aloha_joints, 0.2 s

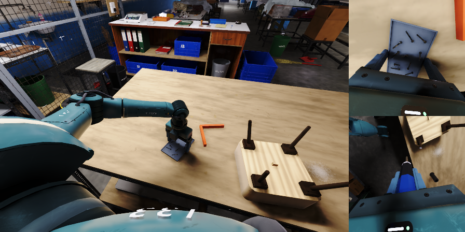R joints 113 63 -85 106 -72 112 -54, 400 -312 389, 0 0 -100, 99 17 0, 31. L joints 61 44 -84 89 -110 76 40, 473 239 19, 0 0 -100, -11 -99 0, 96. Torso joints 403. Base. Head 30 42. Camera 102 42 577, 64 38 -67, 51 -86 0
[1.071, 0.777, -1.459, 1.549, -1.926, 1.331, 0.690, 0.87, 1.980, 1.108, -1.489, 1.844, -1.260, 1.947, -0.940, 0.29, 0.403, 0.000, 0.000, 0.000, 0.530, 0.735]

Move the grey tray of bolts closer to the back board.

[1.068, 0.774, -1.460, 1.548, -1.930, 1.327, 0.691, 0.78, 1.982, 1.110, -1.487, 1.846, -1.258, 1.949, -0.939, 0.00, 0.403, 0.000, 0.000, 0.000, 0.530, 0.735]
